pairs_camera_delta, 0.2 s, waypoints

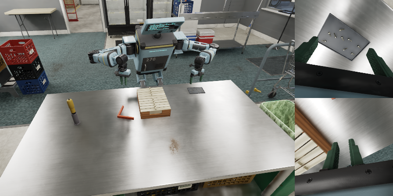R -193 -122 1407, -1 81 59, -97 -15 18, 22. L 452 -156 1597, 0 80 60, 90 -26 35, 105. Base. Camera 1681, 0 -80 -60

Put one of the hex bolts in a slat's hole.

R: position x=+0 y=+0 z=+0 | L: position x=+8 y=+7 z=+4 rotation rx=+0.0 ry=-6.4 rz=-4.8 grip=-17 | base forward=+0 left=+0 turn_left=+0.0
